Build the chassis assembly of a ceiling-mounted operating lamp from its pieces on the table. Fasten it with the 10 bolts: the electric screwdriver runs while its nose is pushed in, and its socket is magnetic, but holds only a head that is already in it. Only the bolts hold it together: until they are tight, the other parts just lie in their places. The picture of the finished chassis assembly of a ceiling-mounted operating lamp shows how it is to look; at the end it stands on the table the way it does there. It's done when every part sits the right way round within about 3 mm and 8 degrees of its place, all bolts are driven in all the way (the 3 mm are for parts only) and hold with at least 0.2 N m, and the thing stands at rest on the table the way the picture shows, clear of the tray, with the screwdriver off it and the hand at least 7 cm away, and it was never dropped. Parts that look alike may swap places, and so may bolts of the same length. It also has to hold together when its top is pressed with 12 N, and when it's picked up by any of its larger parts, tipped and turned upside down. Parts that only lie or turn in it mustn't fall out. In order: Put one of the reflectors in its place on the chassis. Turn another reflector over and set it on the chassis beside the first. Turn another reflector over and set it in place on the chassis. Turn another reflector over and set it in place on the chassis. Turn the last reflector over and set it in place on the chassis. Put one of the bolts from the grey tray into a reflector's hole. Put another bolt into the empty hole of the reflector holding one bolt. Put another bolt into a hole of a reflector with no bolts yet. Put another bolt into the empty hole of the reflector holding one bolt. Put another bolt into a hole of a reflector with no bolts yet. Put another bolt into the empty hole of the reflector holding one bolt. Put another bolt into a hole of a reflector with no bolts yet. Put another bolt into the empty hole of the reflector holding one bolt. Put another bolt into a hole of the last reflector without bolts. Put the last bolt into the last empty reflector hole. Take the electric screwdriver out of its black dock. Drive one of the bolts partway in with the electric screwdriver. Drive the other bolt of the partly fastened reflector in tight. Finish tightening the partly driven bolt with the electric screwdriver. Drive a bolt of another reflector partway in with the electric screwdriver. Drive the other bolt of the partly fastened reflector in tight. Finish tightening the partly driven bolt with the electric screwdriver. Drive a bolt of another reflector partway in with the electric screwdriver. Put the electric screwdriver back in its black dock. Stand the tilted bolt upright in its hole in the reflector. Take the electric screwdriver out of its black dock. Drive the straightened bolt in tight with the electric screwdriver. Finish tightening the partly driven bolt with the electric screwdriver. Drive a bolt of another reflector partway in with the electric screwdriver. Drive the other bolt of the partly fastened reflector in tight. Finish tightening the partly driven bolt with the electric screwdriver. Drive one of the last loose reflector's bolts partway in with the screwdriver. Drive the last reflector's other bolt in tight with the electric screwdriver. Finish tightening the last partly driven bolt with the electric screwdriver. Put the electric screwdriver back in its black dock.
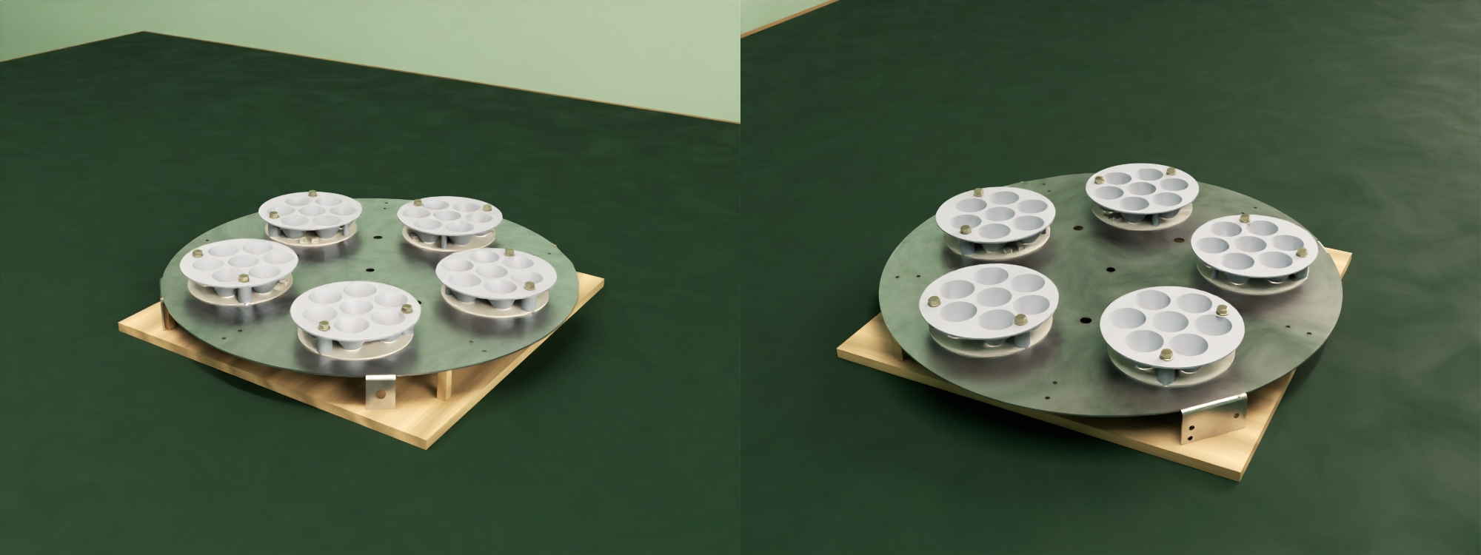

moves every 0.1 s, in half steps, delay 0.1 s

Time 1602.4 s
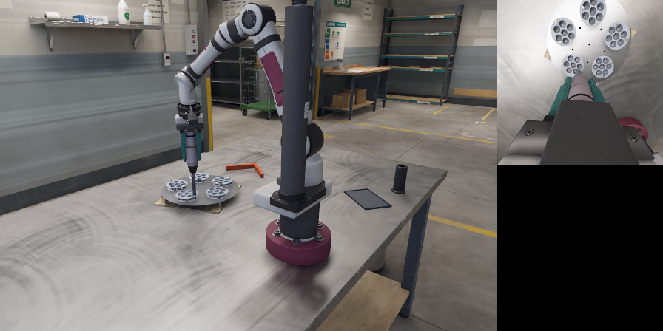C519 R458586516498599514598499518033

R491500489507500495500
R490502486509500493500
R488504486509500491500
R488504486509500491500
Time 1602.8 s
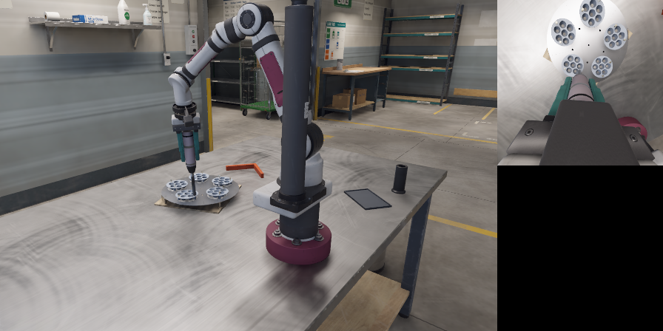C519 R456586514503598520598494518033

R488506484509500491500
R488506484511500491500
R488506484509500491500
R490506485509500493500
